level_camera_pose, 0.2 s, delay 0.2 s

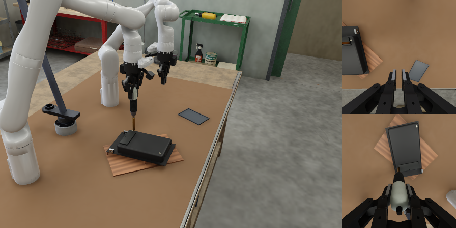R -128 564 1110, 0 100 -1, -46 0 -89, 30. L -1 579 1304, 0 100 0, 33 0 94, 11. Camera 829, 3 51 86, 100 -6 0
R468641528500600499454500411030 L500645576500600500533500594011

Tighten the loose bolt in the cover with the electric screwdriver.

R478640516500600499454499411021
